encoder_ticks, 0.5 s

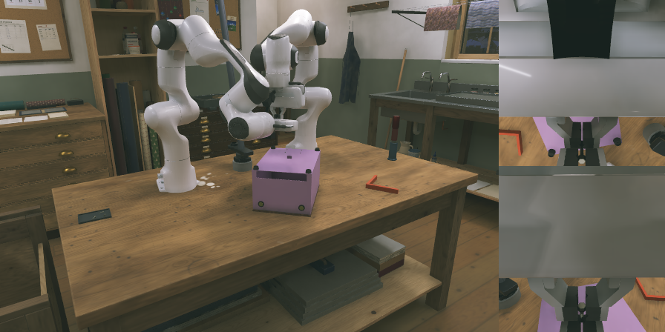R joints 19 5 -9 132 71 99 -140, 435 -88 321, -50 86 -13, 87 50 0, 2. L joints 40 4 10 111 -1 64 -9, 430 -80 345, 0 0 -100, -87 -50 0, 6. Camera 1519 -845 592, -82 48 -32, 51 86 -3
2262,2107,1944,3552,2852,3173,452,2,2502,2096,2164,3316,2041,2781,1940,6

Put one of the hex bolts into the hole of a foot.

2262,2108,1944,3552,2852,3172,452,13,2502,2096,2165,3316,2041,2782,1940,0
